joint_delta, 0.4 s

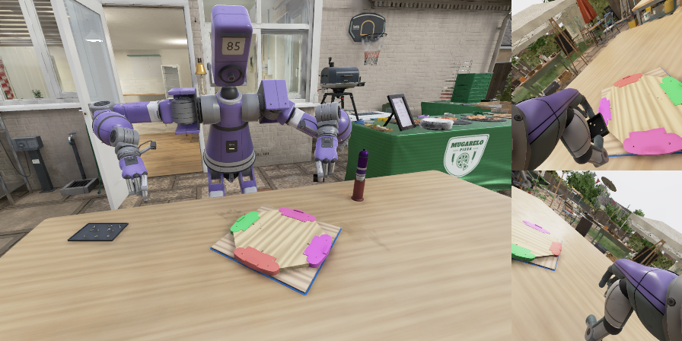R joints 117 102 -98 136 59 -31 29, 427 -303 140, 24 9 -97, 91 32 25, 37, tips 15 11 114, 15 83 114, 6 44 74, -10 40 66. L joints 61 56 -15 126 62 -85 18, 481 236 163, 0 -1 -100, -92 40 -1, 22, tips 17 -22 106, 17 -72 107, 6 -45 63, -10 -43 56. Torso joints 354. Base. Camera 1110 -85 464, -92 17 -36, 19 98 -3

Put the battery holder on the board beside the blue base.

R500500500500500501500501t500500500m500500499r500500500 L522390377470419533448485t500494499i501505499m500500500r500500500 B500500500
